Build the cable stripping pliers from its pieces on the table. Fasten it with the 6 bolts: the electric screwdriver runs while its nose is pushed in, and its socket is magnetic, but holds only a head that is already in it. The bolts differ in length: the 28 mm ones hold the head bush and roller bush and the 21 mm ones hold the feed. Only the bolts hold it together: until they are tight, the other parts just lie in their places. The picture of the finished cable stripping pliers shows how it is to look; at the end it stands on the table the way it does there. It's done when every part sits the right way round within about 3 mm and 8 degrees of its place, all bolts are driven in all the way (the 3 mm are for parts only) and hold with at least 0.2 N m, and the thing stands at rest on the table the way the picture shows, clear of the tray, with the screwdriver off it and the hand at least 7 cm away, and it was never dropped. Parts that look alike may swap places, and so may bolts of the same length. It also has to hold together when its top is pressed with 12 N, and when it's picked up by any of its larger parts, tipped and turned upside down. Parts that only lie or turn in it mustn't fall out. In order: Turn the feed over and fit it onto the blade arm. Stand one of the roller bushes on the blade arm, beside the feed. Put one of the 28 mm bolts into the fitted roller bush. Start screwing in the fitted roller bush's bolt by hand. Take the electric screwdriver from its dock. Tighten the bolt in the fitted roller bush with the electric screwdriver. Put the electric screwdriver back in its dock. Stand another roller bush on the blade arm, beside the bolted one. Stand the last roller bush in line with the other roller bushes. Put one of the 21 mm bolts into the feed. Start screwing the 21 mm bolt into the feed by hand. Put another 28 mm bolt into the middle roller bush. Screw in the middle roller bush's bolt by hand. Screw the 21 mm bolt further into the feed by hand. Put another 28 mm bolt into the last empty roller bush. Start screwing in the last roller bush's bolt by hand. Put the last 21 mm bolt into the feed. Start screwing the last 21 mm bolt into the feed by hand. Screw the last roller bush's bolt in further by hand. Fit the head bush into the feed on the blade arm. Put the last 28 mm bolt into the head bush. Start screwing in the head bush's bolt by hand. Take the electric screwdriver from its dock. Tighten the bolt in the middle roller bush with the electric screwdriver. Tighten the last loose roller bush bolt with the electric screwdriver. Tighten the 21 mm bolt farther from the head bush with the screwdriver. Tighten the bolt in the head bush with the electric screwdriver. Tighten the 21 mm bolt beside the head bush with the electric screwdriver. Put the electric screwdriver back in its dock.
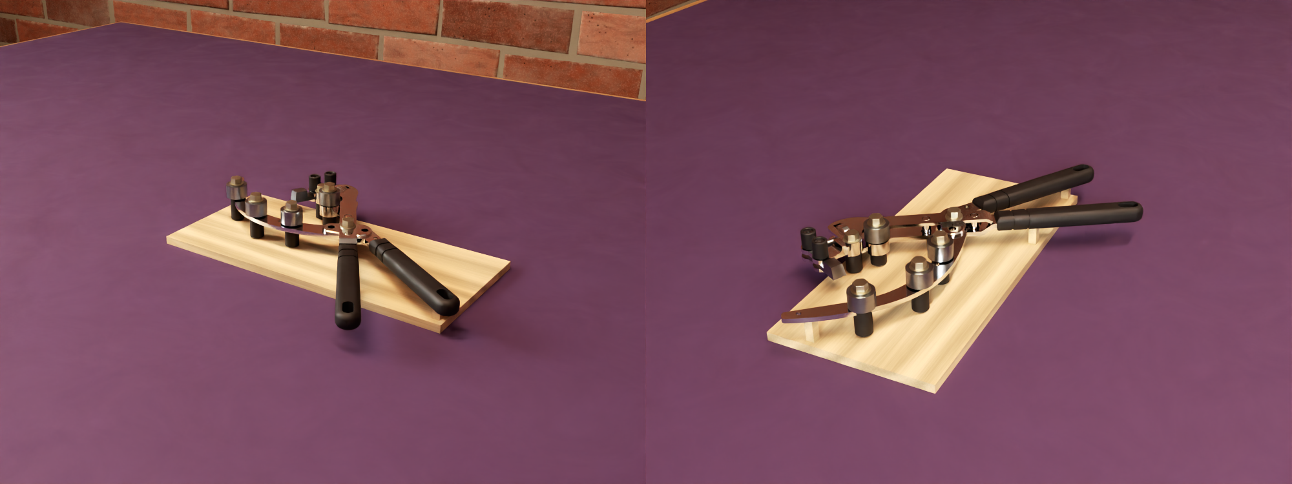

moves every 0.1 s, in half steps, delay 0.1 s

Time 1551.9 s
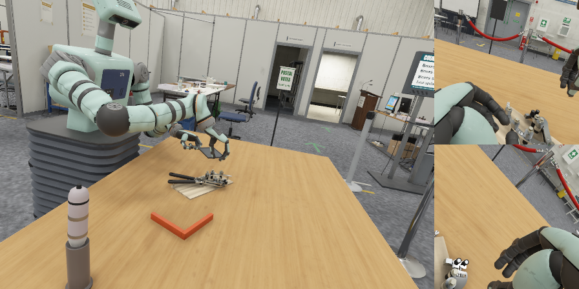C518 R512582460499600500597501477014t513526604i520553605m505553605e435547414 L488590490527550417405500469004t515473590i515448591m505464562e422599579

R497494500500498500500
hold
R499498501
hold
hold
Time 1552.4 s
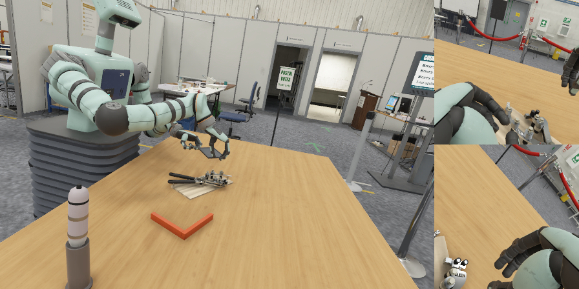C518 R512581460499600500598501478014t513526604i520553605m505553605e435547414 L488590490527550417405500469004t515473590i515448591m505464562e422599579

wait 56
Re499520510
Re495542520
Re494548524
hold
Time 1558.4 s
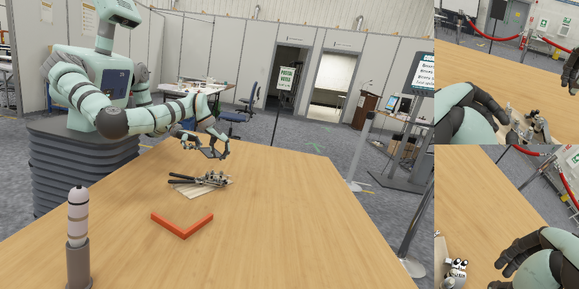C518 R512581460499600501598501478014t513526604i520553605m505553605e434554417 L488590490527550417405500469004t515473590i515448591m505464562e422599579

Re500512508
hold
hold
hold
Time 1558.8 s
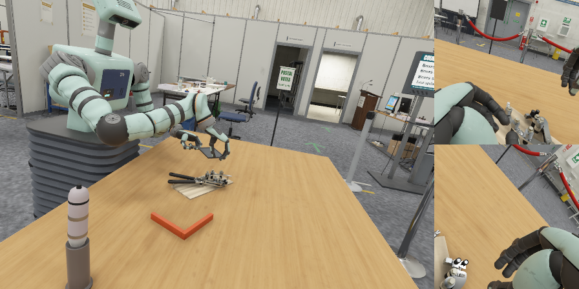C518 R512581460499600500598501478014t513526604i520553605m505553605e434556418 L488590490527550417405500469004t515473590i515448591m505464562e422599579

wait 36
Rt500499500i500502501
Rt500491502i500510503m500506502
Rt500478502i500523502m500518503
Rt500469500i498530499m499529502
Rt500471497i498525497m498529499
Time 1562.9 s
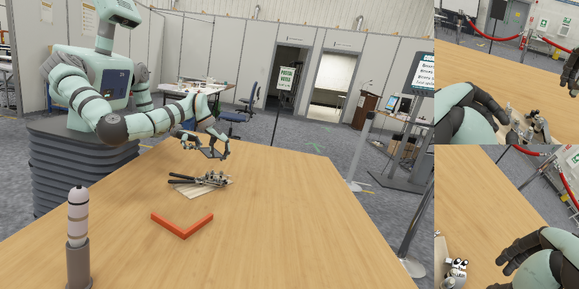C518 R512581460499600500598501478040t513513607i520568608m505564608e434556418 L488590490527550417405500469004t515473590i515448591m505464562e422599579

Ri498515497m499520498
Rm499511498
hold
hold
